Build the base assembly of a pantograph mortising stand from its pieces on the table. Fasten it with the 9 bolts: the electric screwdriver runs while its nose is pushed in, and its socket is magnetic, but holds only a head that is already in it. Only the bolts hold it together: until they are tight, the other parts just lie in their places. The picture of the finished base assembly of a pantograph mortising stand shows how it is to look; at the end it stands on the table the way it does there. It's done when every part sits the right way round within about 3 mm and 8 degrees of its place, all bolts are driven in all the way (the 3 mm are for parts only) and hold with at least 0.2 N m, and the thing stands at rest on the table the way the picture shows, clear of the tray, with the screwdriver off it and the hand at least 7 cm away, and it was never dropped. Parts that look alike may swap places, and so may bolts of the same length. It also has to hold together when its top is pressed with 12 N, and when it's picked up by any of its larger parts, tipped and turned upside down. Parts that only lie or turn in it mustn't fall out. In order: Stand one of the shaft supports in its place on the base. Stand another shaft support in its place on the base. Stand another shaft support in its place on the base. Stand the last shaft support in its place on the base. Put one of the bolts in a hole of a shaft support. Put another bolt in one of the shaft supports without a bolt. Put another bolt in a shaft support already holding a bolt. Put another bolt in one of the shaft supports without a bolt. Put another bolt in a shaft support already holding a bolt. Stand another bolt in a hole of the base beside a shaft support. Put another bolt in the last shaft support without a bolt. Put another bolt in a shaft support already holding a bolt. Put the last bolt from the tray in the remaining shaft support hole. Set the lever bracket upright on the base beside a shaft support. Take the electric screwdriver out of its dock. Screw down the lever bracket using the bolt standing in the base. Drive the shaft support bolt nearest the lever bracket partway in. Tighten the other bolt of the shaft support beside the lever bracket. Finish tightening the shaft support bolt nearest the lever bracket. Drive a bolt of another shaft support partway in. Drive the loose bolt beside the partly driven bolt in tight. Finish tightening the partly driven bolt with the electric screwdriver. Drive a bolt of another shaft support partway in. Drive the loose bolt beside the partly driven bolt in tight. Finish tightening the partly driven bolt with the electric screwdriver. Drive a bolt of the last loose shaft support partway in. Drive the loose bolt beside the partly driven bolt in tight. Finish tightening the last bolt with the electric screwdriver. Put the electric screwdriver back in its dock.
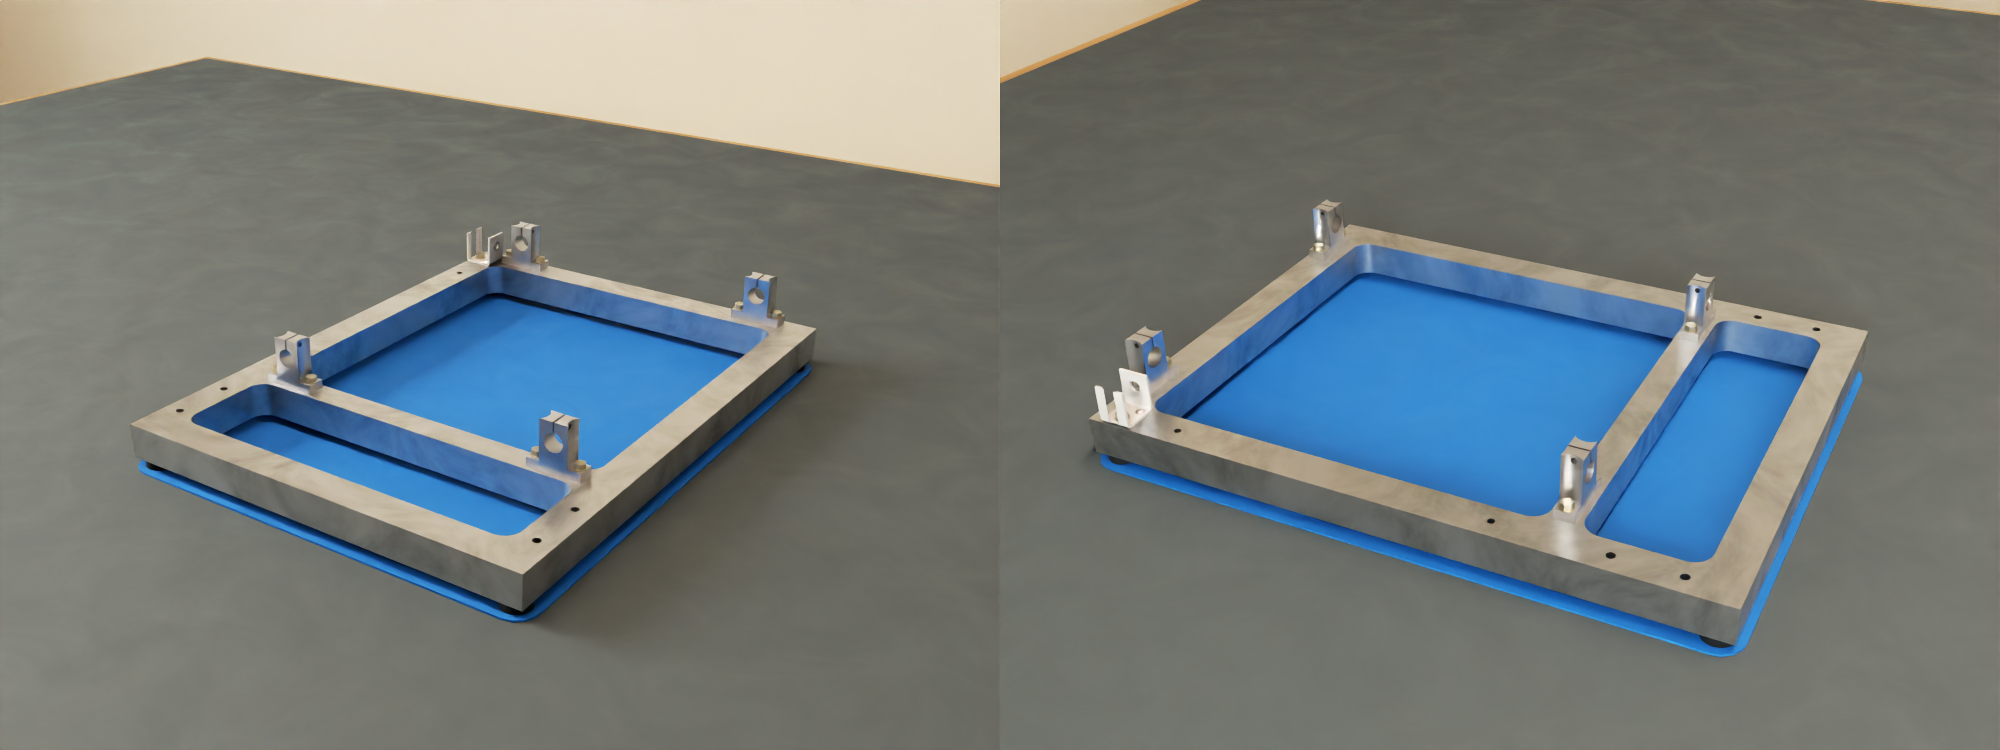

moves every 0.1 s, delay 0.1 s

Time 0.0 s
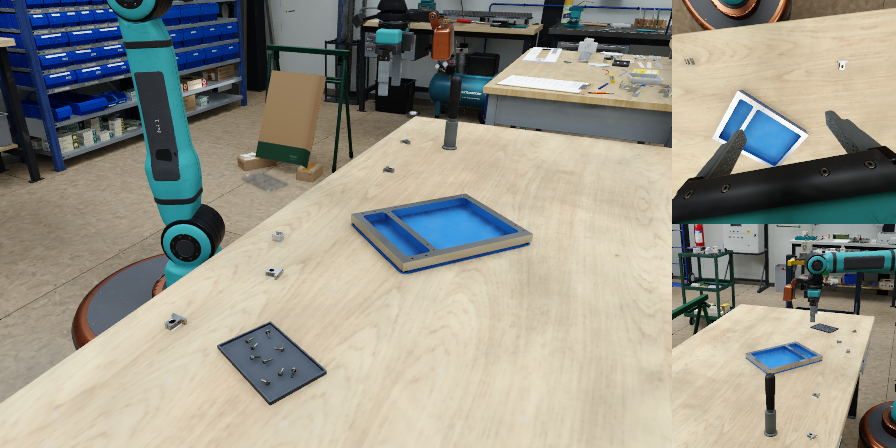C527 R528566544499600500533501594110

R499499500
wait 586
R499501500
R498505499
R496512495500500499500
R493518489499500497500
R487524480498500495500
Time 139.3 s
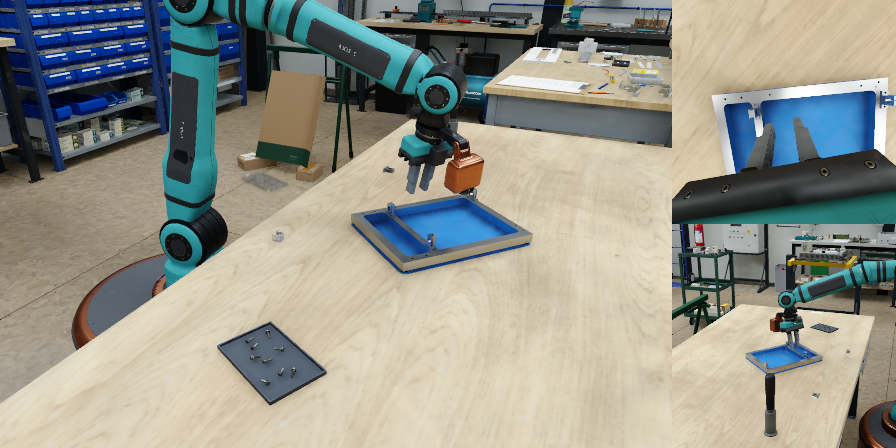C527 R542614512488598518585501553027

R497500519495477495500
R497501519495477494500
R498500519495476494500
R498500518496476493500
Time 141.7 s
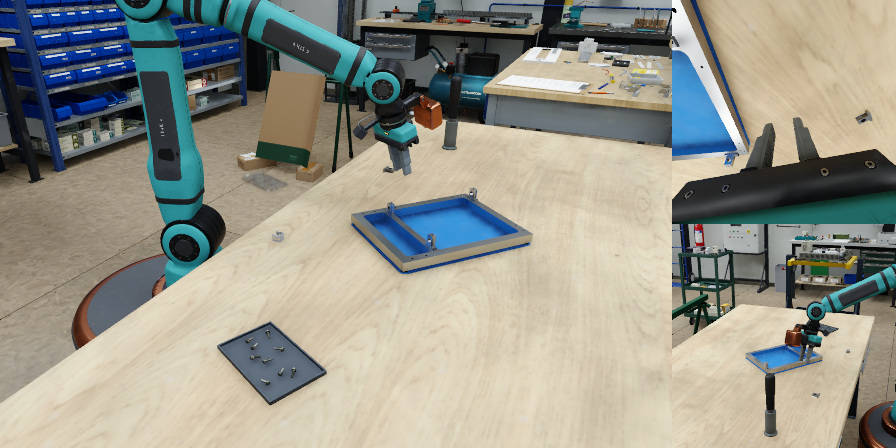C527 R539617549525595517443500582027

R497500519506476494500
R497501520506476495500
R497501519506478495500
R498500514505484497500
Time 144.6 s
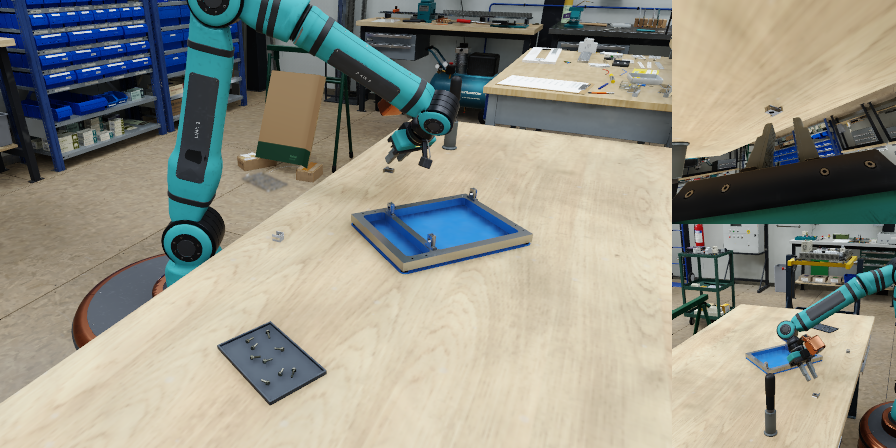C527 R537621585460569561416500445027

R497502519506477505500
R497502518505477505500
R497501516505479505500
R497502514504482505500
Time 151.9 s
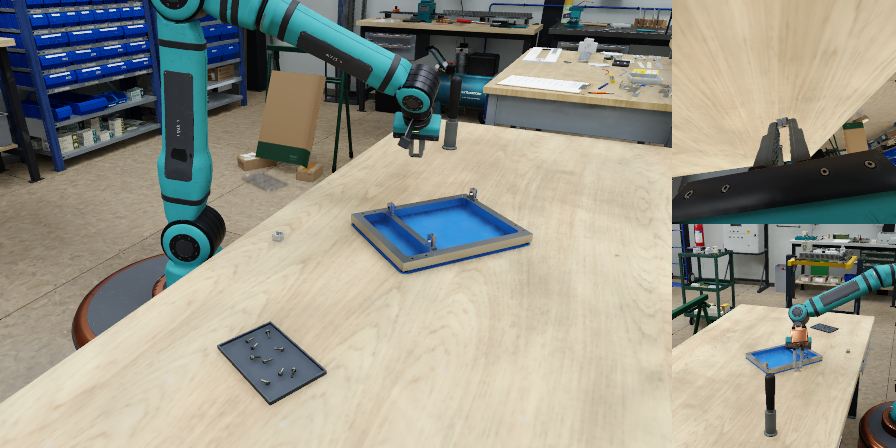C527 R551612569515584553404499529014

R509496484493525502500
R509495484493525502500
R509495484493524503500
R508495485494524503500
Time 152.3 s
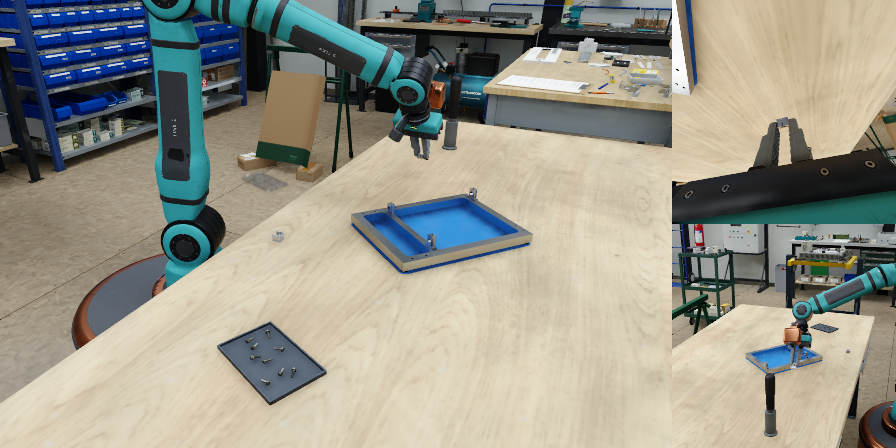C527 R554611564526588540416500555014

R509496484494524504500
R508496484495524504500
R508495484495524504500
R508495484495524505500
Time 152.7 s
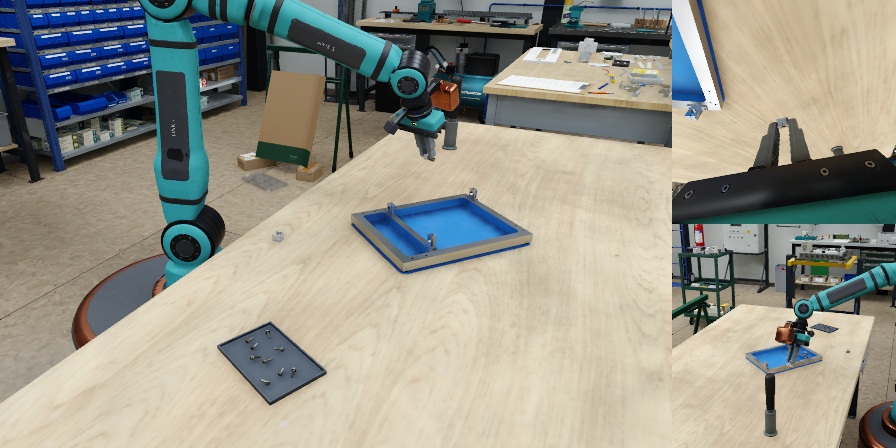C527 R557610559530591527434499575014

R508496483495524505500
R509496483496524506500
R508497484496524506500
R508497484497524506500
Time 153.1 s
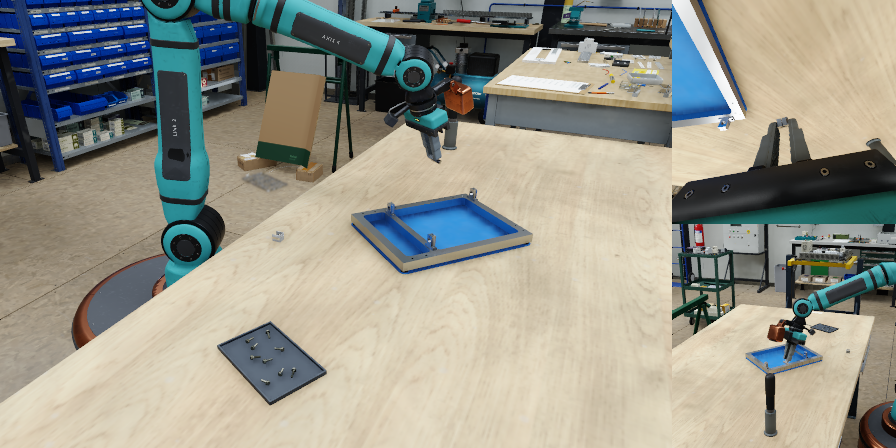C527 R560609554530594515457500590014

R508497484497525506500
R508497484498525506500
R508498484498524506500
R508497484498524507500
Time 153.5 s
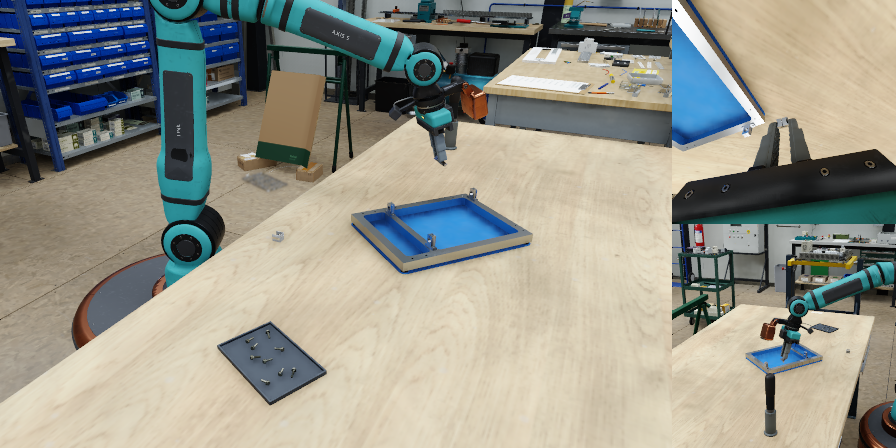C527 R563609549526597505483500599014

R508497483499524507500
R508497483499524507500
R509498484500524507500
R509498484500524507500
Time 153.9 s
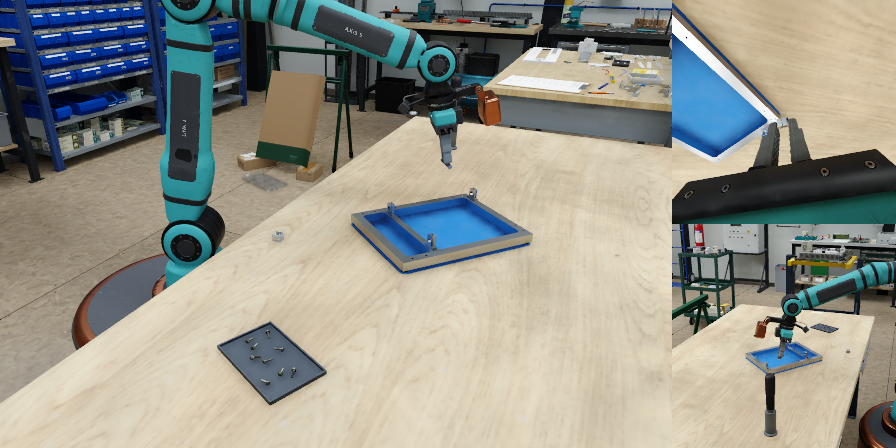C527 R566608543518598498510500599014

R509498484501524507500
R508498484502524506500
R508498484502524506500
R508498484502524506500
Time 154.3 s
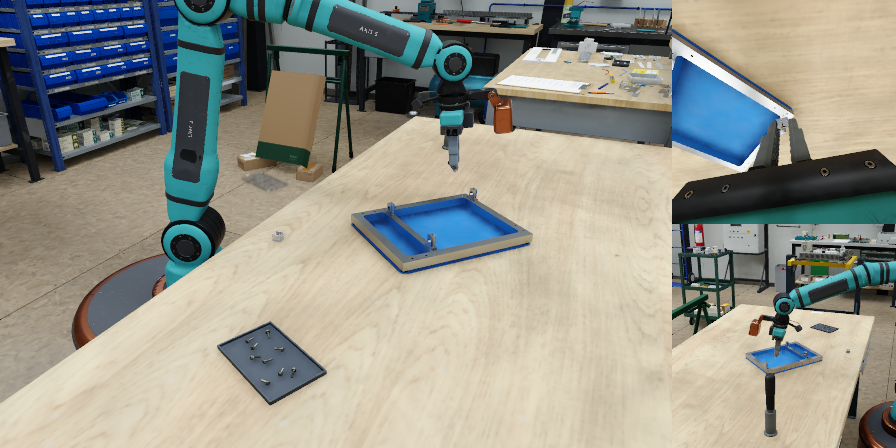C527 R569608538510599496537500593014

R509498483503525506500
R509498483503525506500
R509499484504524506500
R509499484504524505500
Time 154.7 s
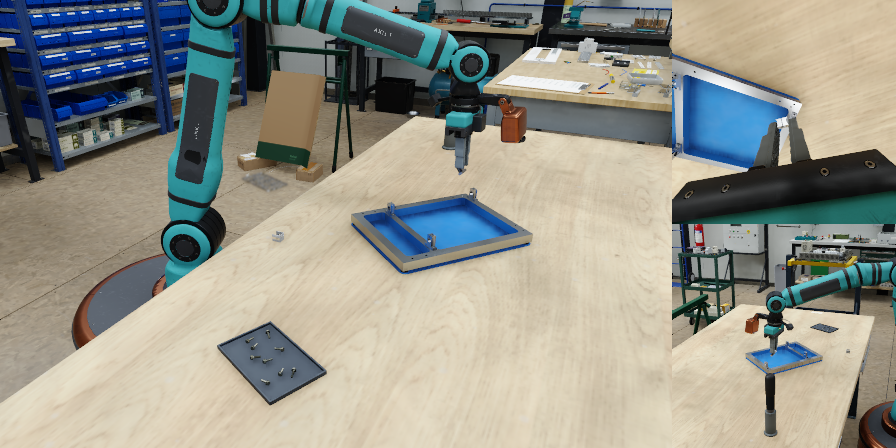C527 R572608534503600497559501581014

R509499483505524505500
R508499483505524505500
R508499484505524505500
R508499484505524504500
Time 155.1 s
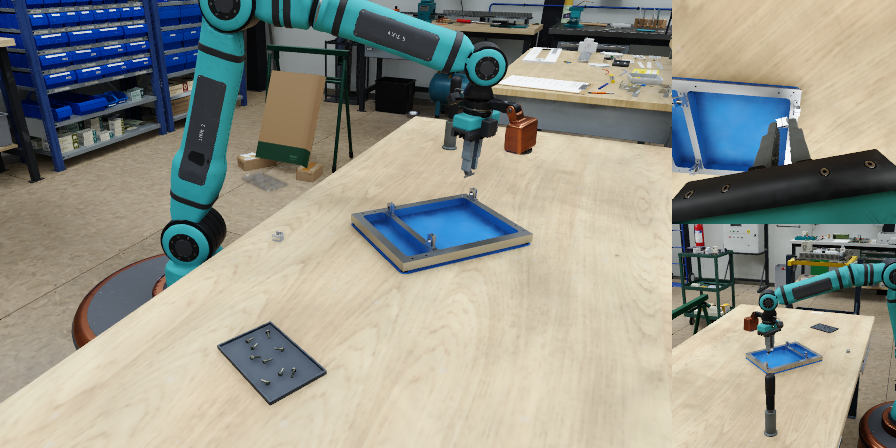C527 R575608528497600503580501559014

R508499484506524504500
R507499487505519502500
hold
R501499497
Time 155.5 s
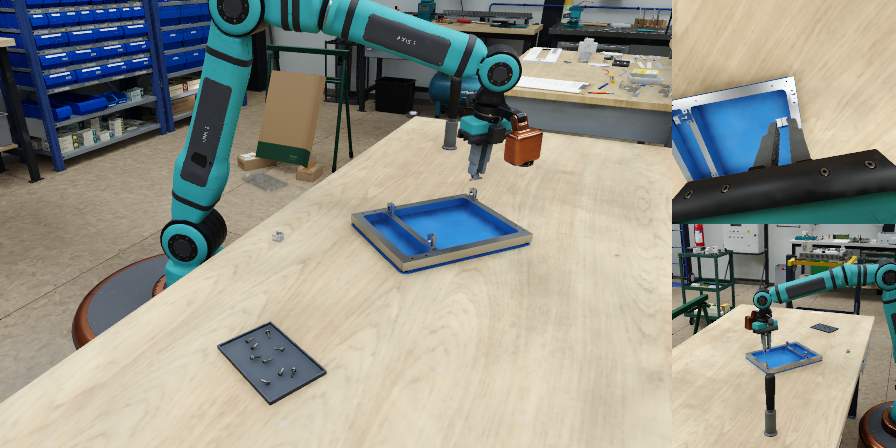C527 R578608523495599510592501540014

R499498499500501500500
hold
hold
R500499499500502500500
R502499495502508501500
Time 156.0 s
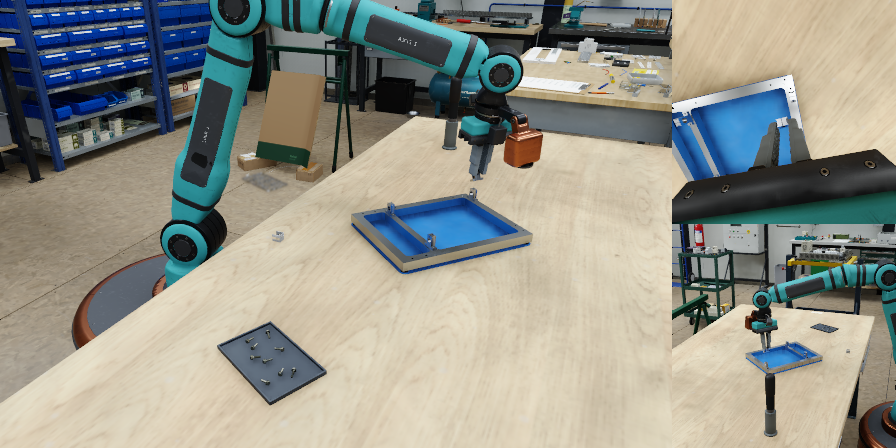C527 R578608523495599510592501539014

R504499490504516501500
R507499486506521502500
R508500484507523502500
R509500485507524501500
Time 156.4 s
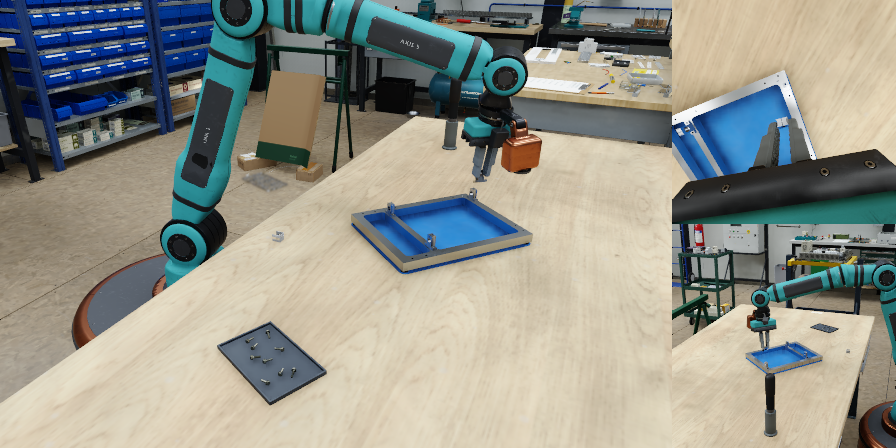C527 R579608520495599515597501523014

R509500484507524500500
R509500484507524500500
R509500484507524499500
R509501483507525499500
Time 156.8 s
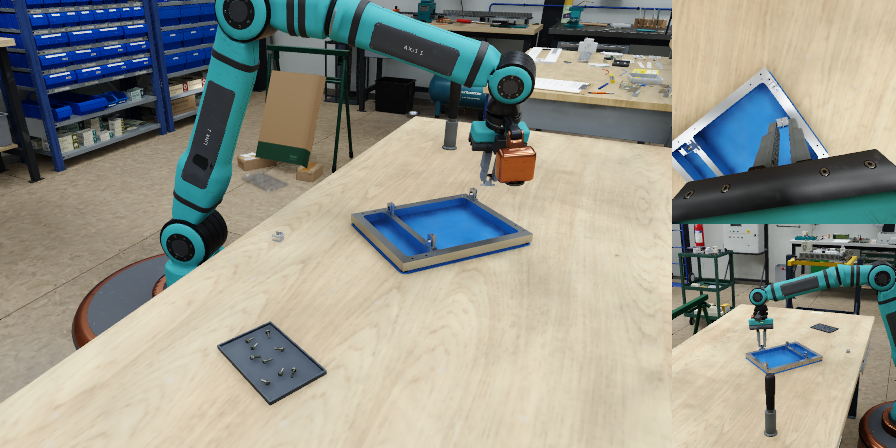C527 R583609514501597525600501492014

R508501484506524499500
R508502483506524498500
R508502484506524498500
R508502484507525497500
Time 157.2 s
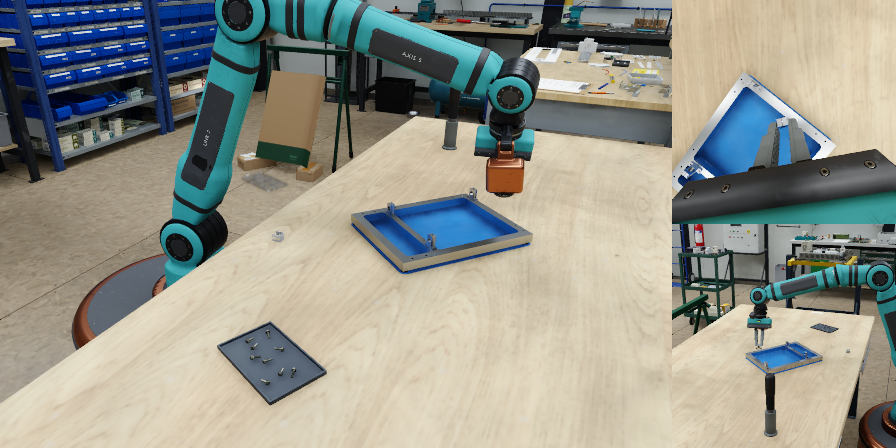C527 R586610509510595530594501466014

R508502484506525497500
R508503484506524496500
R508504484505524496500
R508504484505524495500
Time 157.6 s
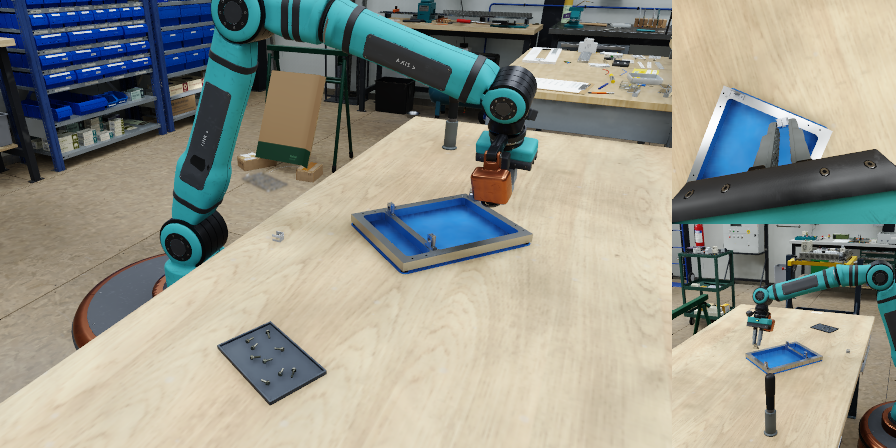C527 R589611504522592532581501441014

R509504485505524495500
R509505485505524495500
R509506485504524494500
R509507485504524494500
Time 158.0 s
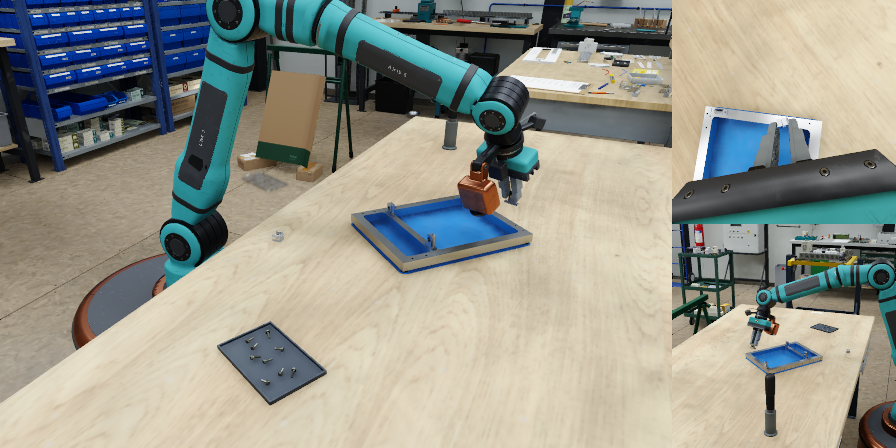C527 R592613499536589529562501422014

R507510486503523494500
R506514488502519495500
R503519491502515496500
R502519495
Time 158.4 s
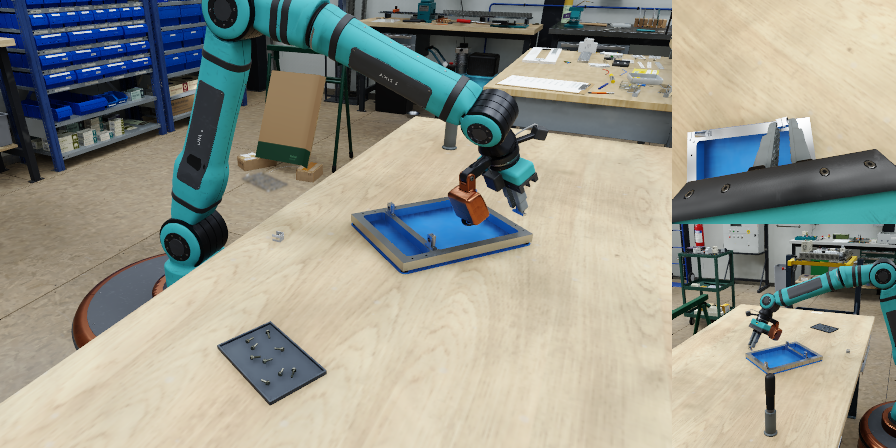C527 R594618495547586523543500410014

R500517497
R500510499
hold
hold
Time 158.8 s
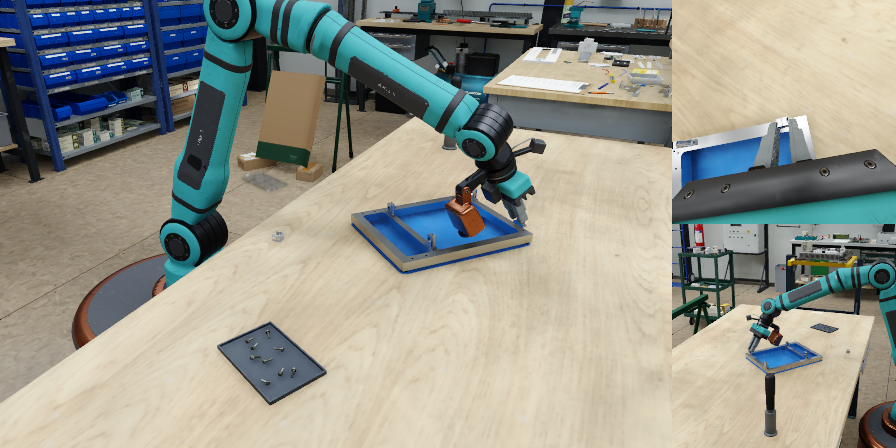C527 R595622494548585521540501408014

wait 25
R499499500500501500500
R500499500500503499500
R500500500500504499500
R500500501
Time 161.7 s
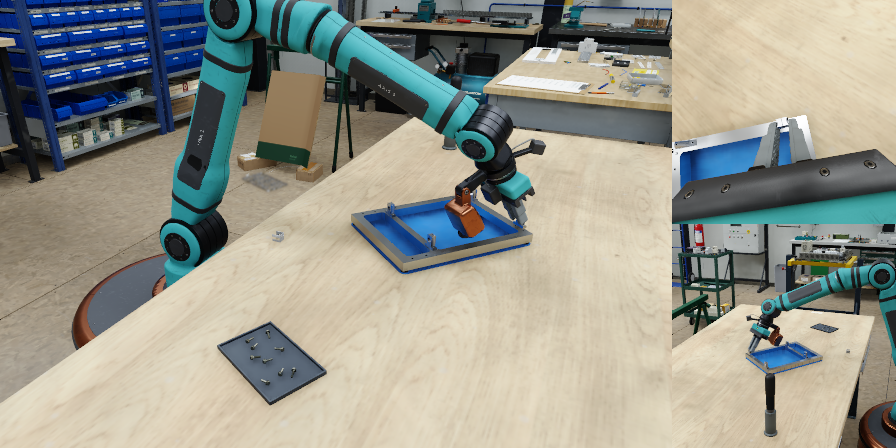C527 R595623494549585521538501408014

R500501501
hold
R500501501
hold
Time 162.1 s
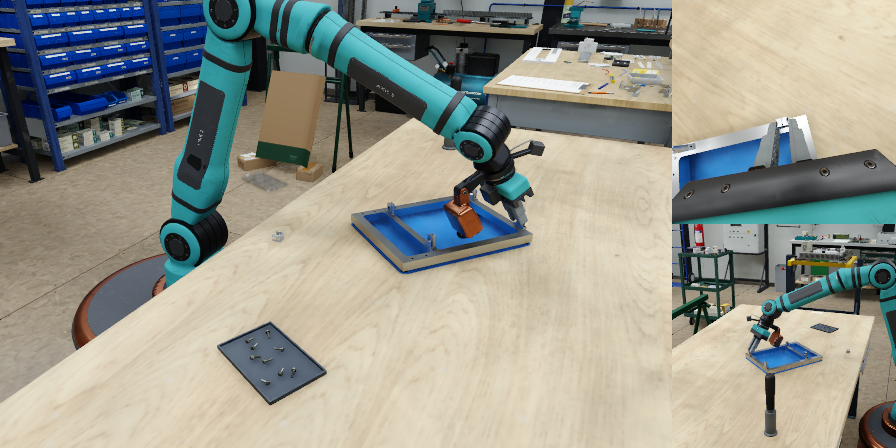C527 R595623494550585520536500407014

R499500501
R499500501
R499501501
hold
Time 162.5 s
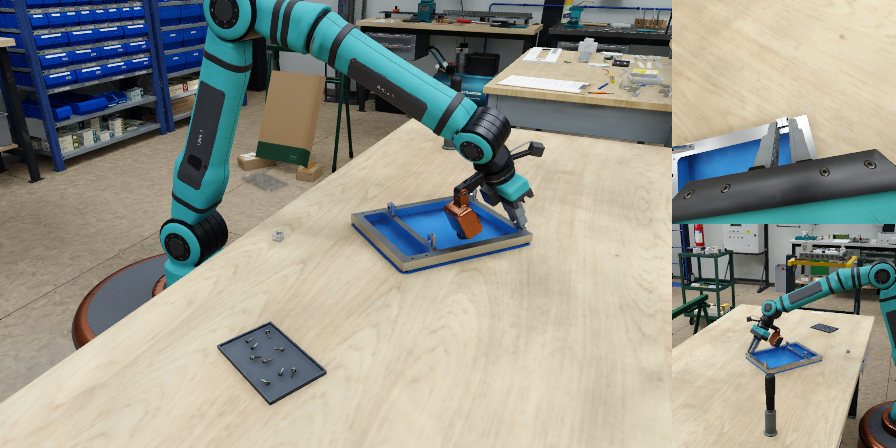C527 R595624494550585520536500407014

R500501500
R499499500
hold
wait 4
R500499500500500500514
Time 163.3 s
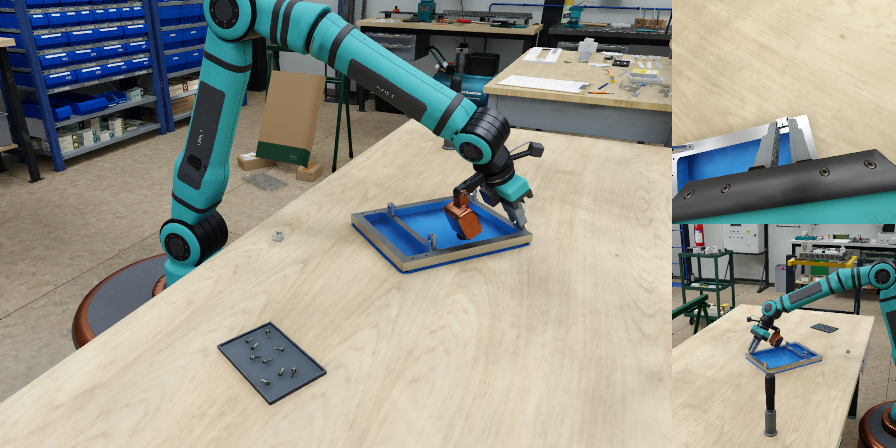C527 R595624494550584520536500407014

R500499500500500500508
hold
R499498501
hold
hold
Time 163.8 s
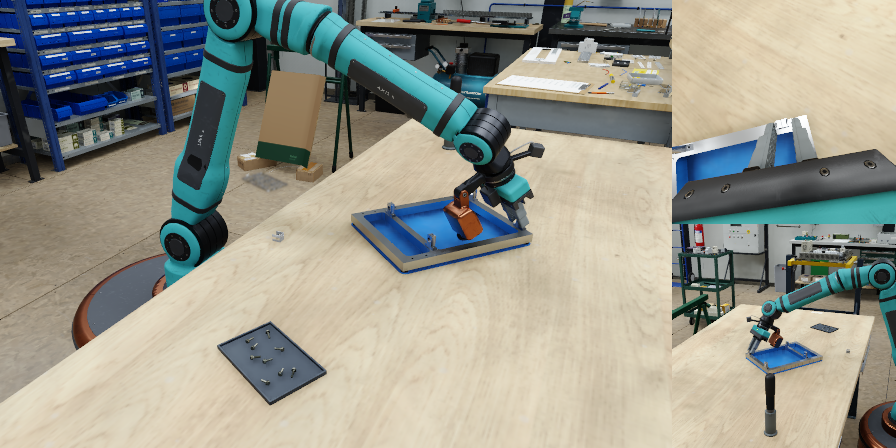C527 R595624494550584520536500407022

hold
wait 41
R499495500
R499489500
R499481500
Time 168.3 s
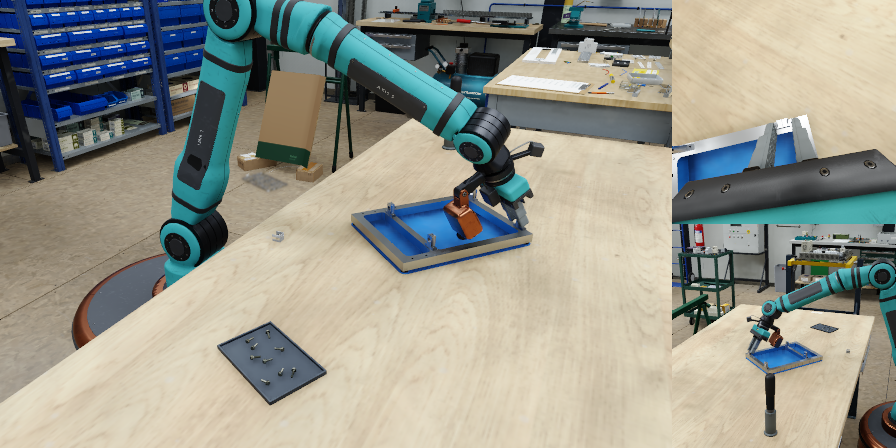C527 R595623494550584520536500407022

R497475498499501501500
R487475491498503504500
R475479482497505508490
R462484472496507511500
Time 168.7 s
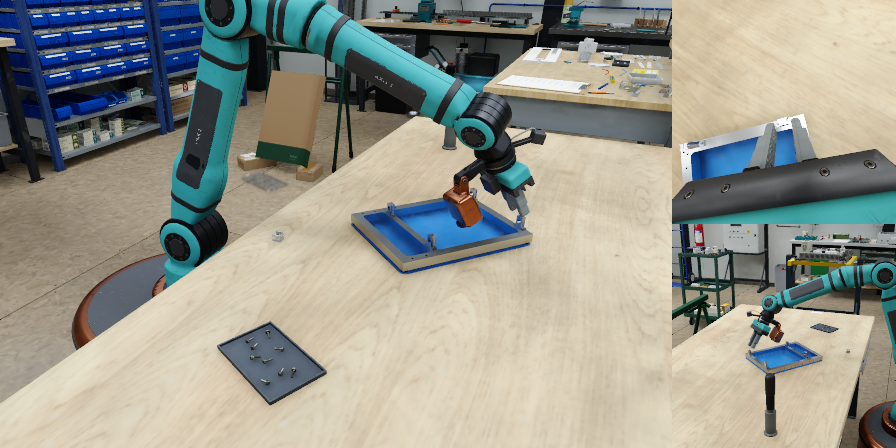C527 R592616492547586517534500406014

R454488464495508514500
R449492459495509516500
R446496457495510518500
R444497455496510519500
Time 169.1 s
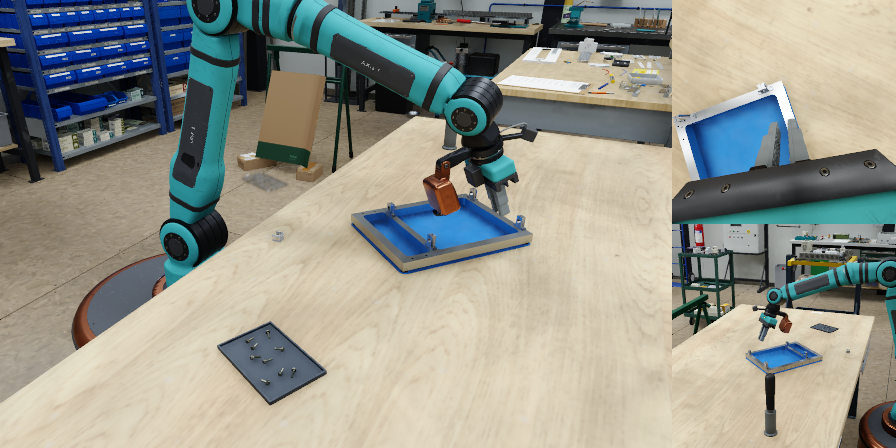C527 R579613481536593510526500404012

R442498456496510519500
R442498456496510519500
R442499458496510519500
R444499458497511519500
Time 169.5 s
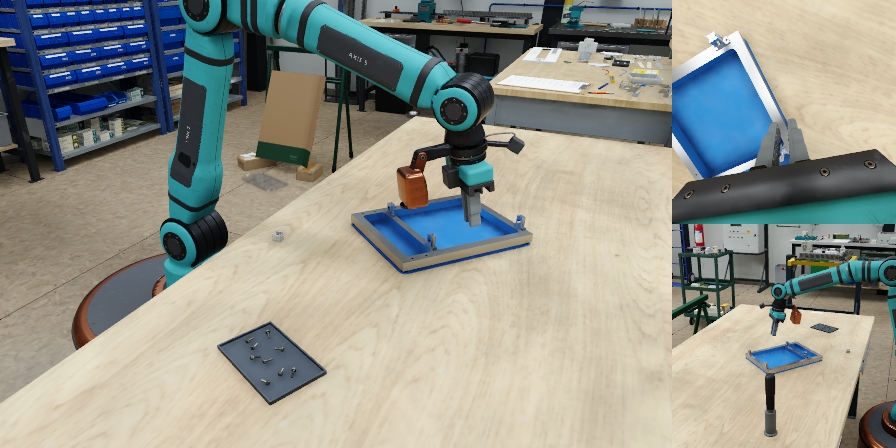C527 R558612465515599503514500401012

R444500458498511520500
R445502457498510520500
R445503456499510520500
R445503456499510519500
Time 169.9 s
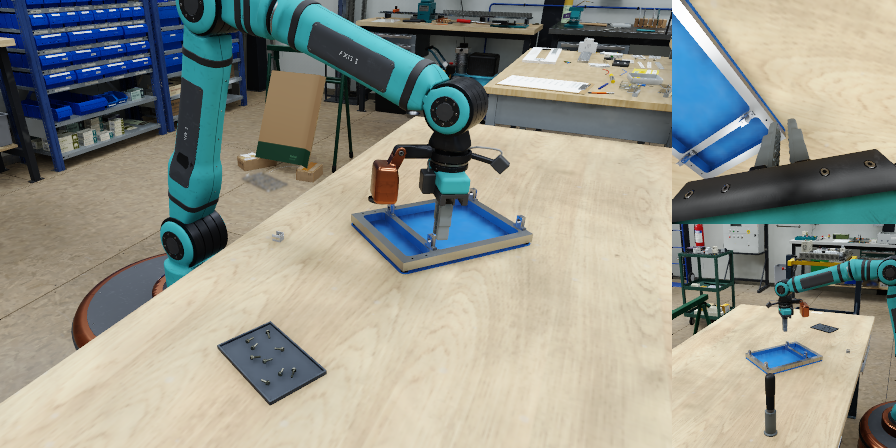C527 R541613452494600500503500400012

R444502457500510519500
R443502458501510519500
R444503459501510519500
R444504458502510520500
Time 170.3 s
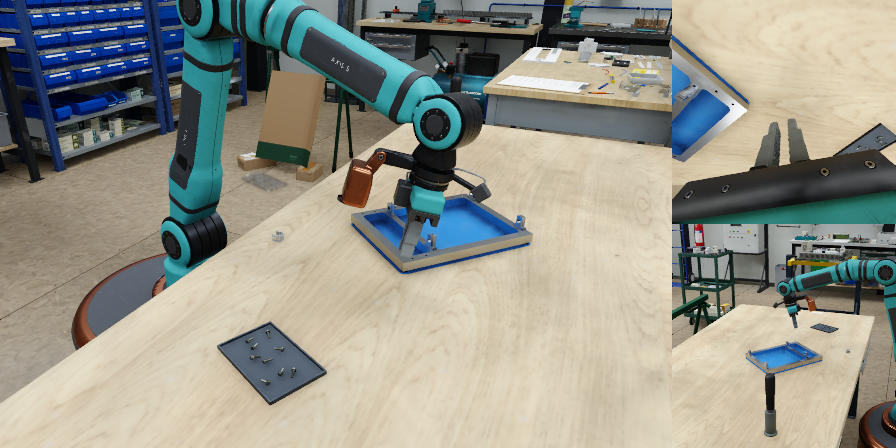C527 R525614439476597502492501400012

R444503457502510520500
R444503457502510520500
R443503457503510519500
R443504457504510519500
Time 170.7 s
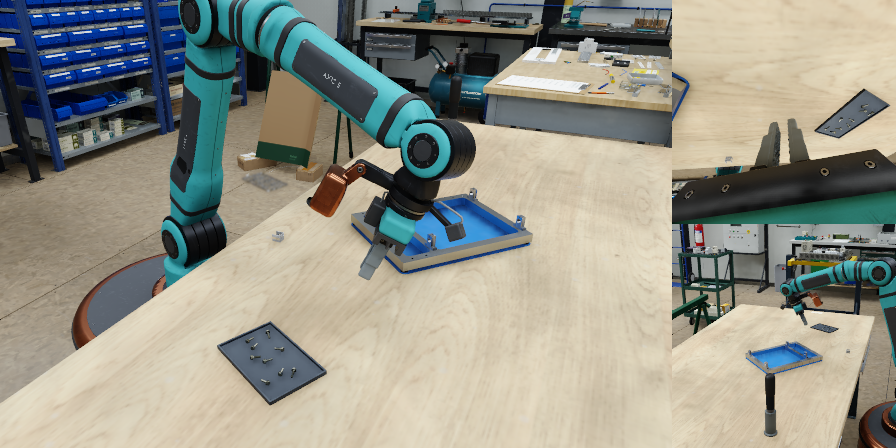C527 R507615425457590509481500402012

R444506457504510519500
R446506459505509518500
R449506461505509517500
R455504466504508515500
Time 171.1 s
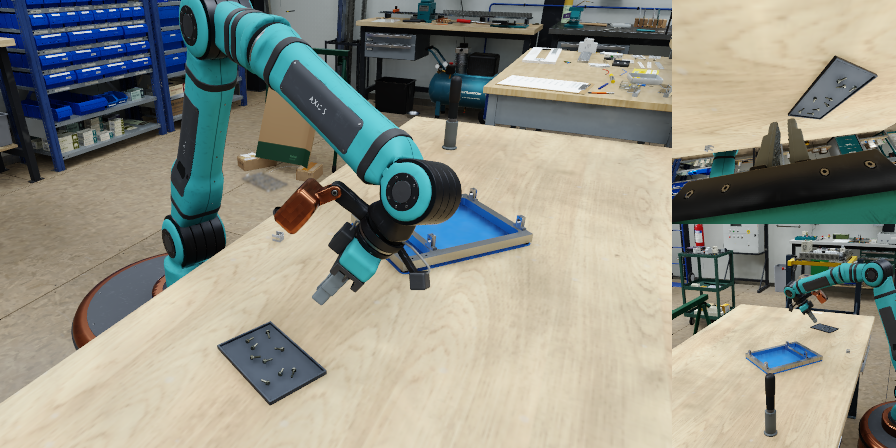C527 R489617412442579519470501404012

R462504472504507513500
R472503480503505509500
R481501487502503506500
R489500494501501504500
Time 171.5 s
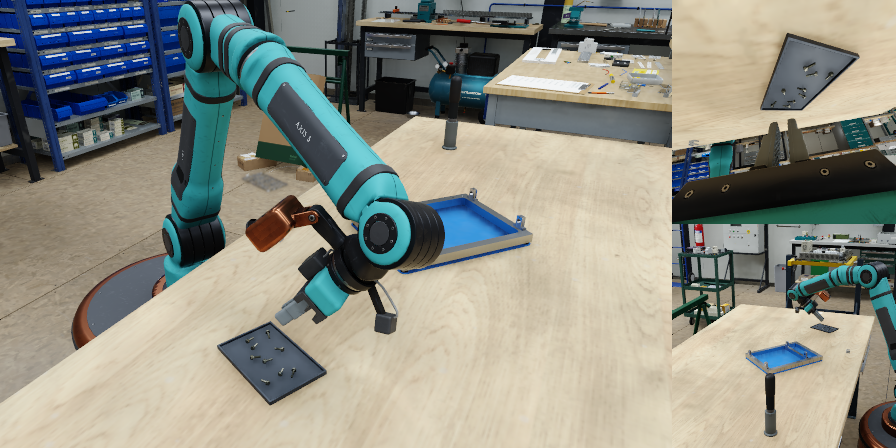C527 R477619402433569527463500407012

R495499498
hold
hold
hold
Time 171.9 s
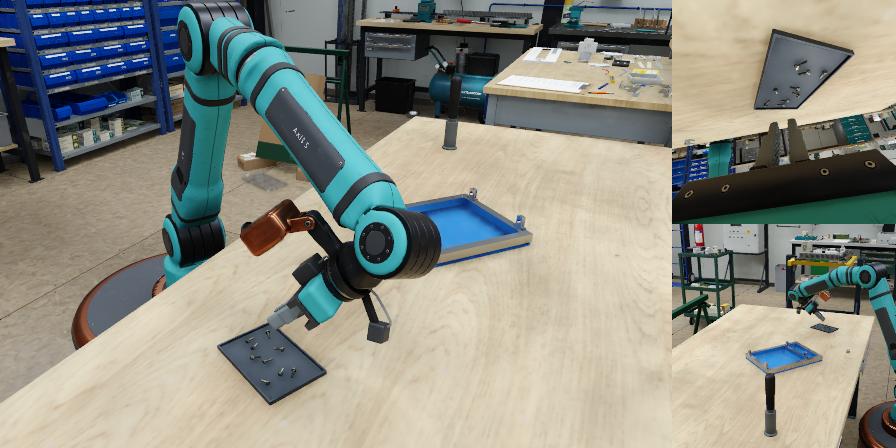C527 R476619401432568528463500407012

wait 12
R500502502
R500506503
R500512503
R500516502
R499521501
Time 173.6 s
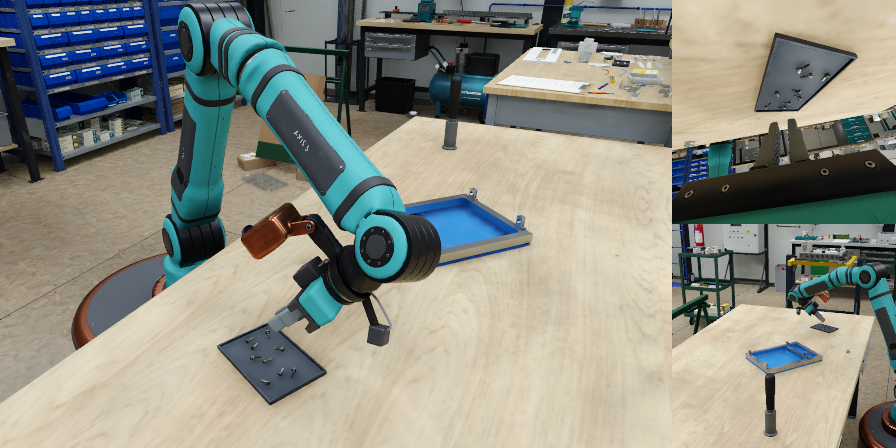C527 R476621402432568528463500407012

R499523500
R499520501
R499514501
R499509502
